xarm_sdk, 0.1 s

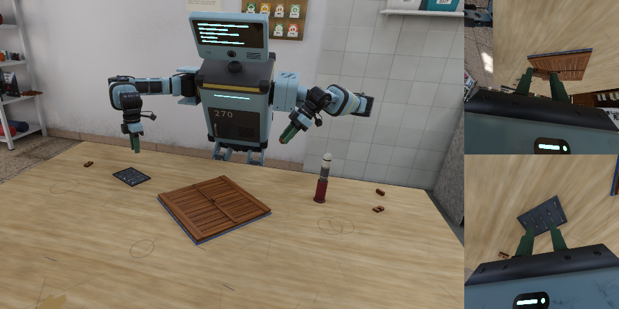R 480 -339 132, -1 1 -100, 66 75 0, 32. L 365 272 217, 20 -54 -82, 94 34 0, 35. Base. Camera 1522 309 646, -89 -19 -41, -23 97 4
right.set_servo_cartesian([480.4, -338.5, 132.0, -180.0, -0.6, 138.9])
right.set_gripper_position(244)
left.set_servo_cartesian([364.6, 272.1, 216.7, 179.8, 34.9, 110.0])
left.set_gripper_position(272)
base.move(0.0, 0.0, 0.0)

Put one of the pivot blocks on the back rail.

right.set_servo_cartesian([480.2, -338.3, 132.1, -180.0, -0.6, 138.9])
left.set_servo_cartesian([364.4, 272.4, 216.7, 179.7, 35.0, 110.0])
left.set_gripper_position(206)
base.move(6.9, -28.6, 0.0)
